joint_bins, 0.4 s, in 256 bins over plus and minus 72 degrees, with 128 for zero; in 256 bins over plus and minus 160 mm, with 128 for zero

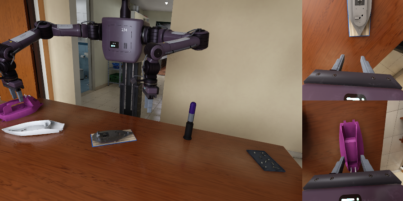R joints 86 54 -117 60 -74 10 -76, 468 -498 111, -19 -7 -98, -12 -99 9, 50. L joints 90 67 -105 114 -76 -6 -103, 405 297 174, 0 0 -100, -86 -51 0, 50. Torso joints 795. Base. Camera 1187 507 493, -92 -23 -32, -27 96 8

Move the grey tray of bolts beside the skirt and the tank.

134 133 131 136 120 125 130 116 127 128 128 127 129 127 128 117 132 128 128 128
